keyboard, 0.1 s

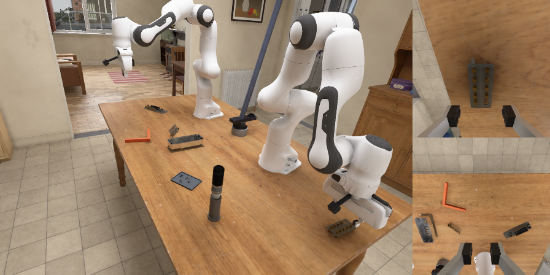R -435 301 1316, 0 100 0, -50 0 87, 24. L 512 558 584, 1 100 -1, -43 1 90, 57. Camera 630, 3 45 89, 100 -6 0

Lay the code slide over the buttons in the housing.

L> d1 f9
